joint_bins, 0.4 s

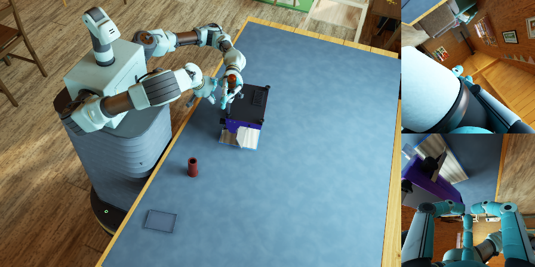R joints 126 -7 -115 113 -108 31 171, 358 217 994, 17 55 -82, -71 64 28, 14, tips 0 -15 133, 13 7 132, -13 8 133. L joints 62 59 -57 119 -47 30 24, 473 87 1117, 23 -97 0, 97 23 1, 22, tips 0 -20 140, 14 -13 156, -16 -9 156. Torso joints 318. Base. Camera 720 -747 2034, -24 57 -79, 92 40 1

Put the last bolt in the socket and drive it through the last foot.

128 128 128 128 128 128 128 25 128 128 128 128 128 128 128 128 128 128 128 128 128 128 128 128 61 128 128 128 128 128 128 129 128 128 128 128 128 128
